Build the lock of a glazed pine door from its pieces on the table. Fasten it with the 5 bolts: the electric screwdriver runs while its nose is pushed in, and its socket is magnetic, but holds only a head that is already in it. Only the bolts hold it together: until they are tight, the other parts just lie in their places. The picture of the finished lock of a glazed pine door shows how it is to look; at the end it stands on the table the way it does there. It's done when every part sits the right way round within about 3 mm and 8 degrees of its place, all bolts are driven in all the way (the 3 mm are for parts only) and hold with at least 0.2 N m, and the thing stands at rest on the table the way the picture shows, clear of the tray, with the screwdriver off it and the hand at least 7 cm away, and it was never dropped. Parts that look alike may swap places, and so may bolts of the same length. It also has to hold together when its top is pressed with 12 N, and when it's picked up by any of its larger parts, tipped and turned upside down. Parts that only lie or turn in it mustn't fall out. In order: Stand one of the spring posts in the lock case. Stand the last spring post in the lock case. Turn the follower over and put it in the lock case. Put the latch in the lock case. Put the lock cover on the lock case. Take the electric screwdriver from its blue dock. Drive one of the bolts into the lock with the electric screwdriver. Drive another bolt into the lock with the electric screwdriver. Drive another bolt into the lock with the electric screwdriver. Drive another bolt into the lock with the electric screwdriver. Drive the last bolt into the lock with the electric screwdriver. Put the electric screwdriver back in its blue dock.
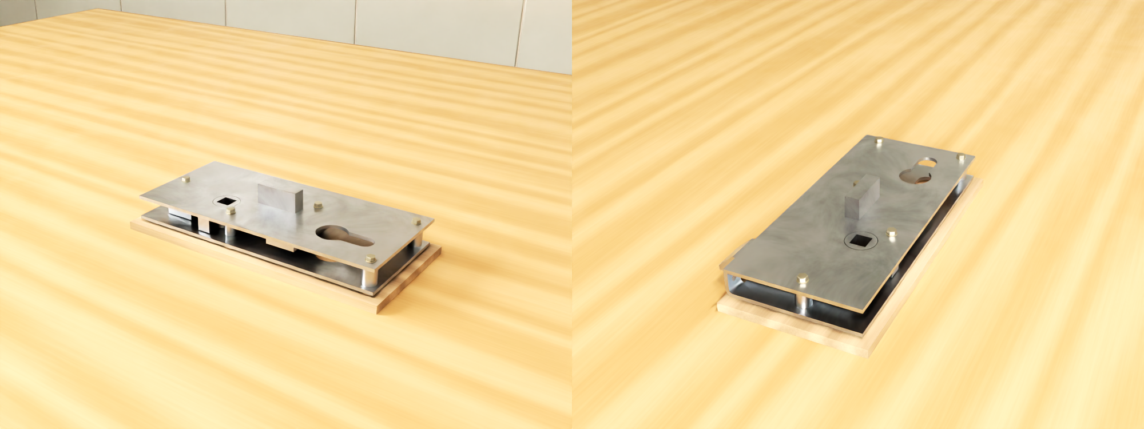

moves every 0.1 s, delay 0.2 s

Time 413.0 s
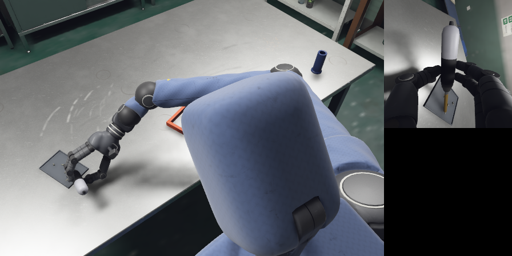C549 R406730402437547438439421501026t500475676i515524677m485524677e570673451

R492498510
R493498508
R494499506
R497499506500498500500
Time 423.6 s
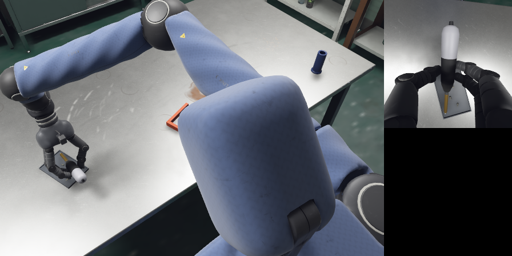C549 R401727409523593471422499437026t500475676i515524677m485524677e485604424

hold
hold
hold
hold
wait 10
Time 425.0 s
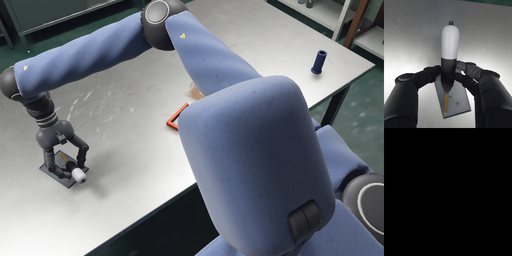C549 R401727409523593471422499437026t500475676i515524677m485524677e485604424

hold
hold
hold
hold
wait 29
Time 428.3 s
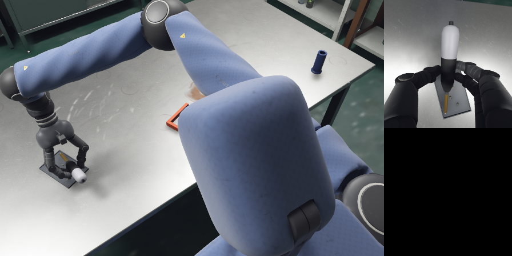C549 R401727409523593471422499437026t500475676i515524677m485524677e485604424

hold
hold
hold
hold
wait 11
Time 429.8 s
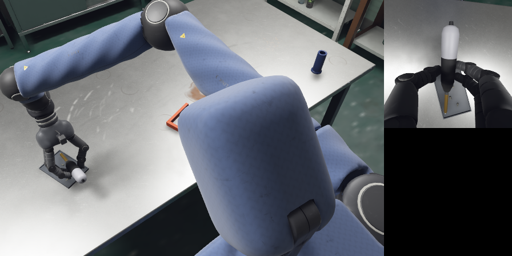C549 R401727409523593471422499437026t500475676i515524677m485524677e485604424

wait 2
R503496501500501500500e501497501
R511494505499504501500e515494511
R520490510497507503500
R529488515496510505500
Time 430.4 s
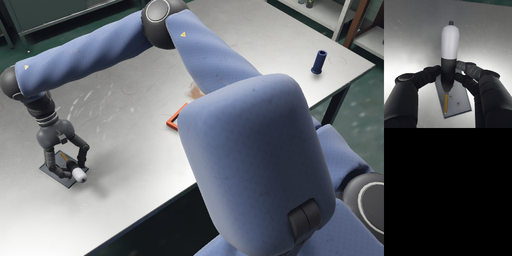C549 R402727410522593471422499438026t500475676i515524677m485524677e486603424

R534485518495512505500e561505538
R537484519494514505500
R537484518493514505500m500477491e570510533
R538484519493514506500
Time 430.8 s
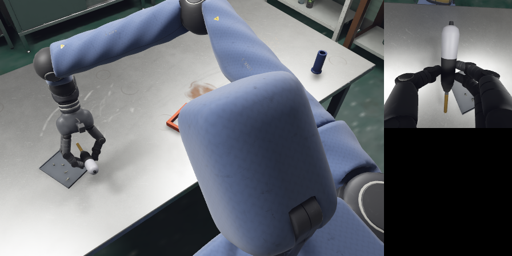C549 R414722416511592463413491451026t500475676i515524677m485524677e506603438

R538484519493514506500
R539483520492515505500e574514521
R541483521491515505500
R542483522490515505500
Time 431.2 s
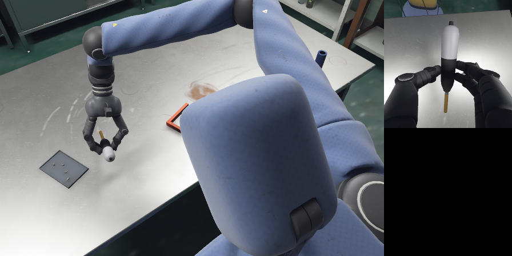C549 R430716425494588454406479472026t500475676i515524677m485524677e538607451

R543484522490514505500e573519506
R543482523489514504500
R543482522489514504500
R542483522489514505500
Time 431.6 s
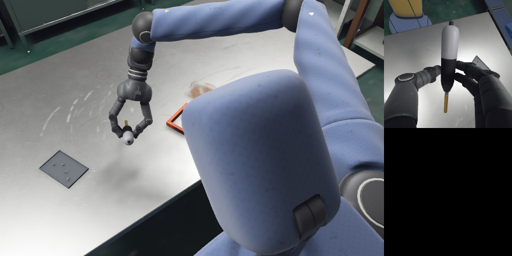C549 R448709435477580445405470496026t500475676i515524677m485524677e571614457

R541484522488514505500e564519490
R542484522487513504500
R541484521487512504500
R541484521487512504500
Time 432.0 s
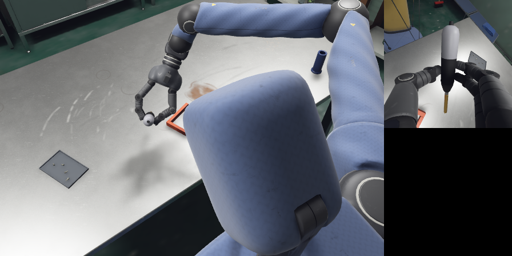C549 R466702445459568439409465522026t500475676i515524677m485524677e602622454

R541484521486512503500e547515483
R541484522486511503500
R542484522486511504500
R542485521485511504500
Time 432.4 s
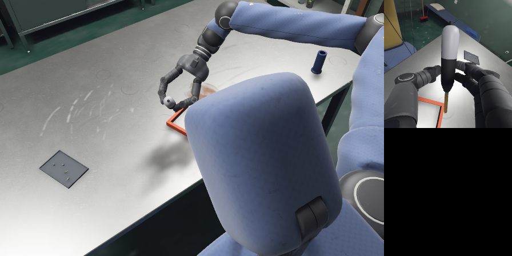C549 R484695455445554436417468545026t500475676i515524677m485524677e625629448

R541484520485510504500e535514480
R541483520485509504500
R540483519484508504500
R540485519484508504500
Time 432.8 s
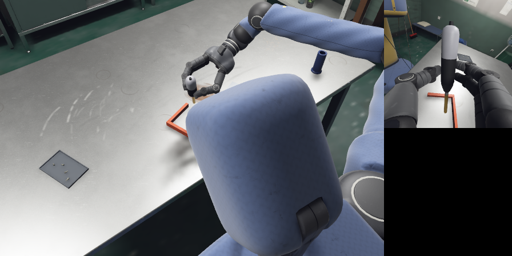C549 R502689465432536436427475564026t500475676i515524677m485524677e643635439

R540485519484507504500e522513483
R537486518485506504500
R532487516487506504500
R527489513489505503500
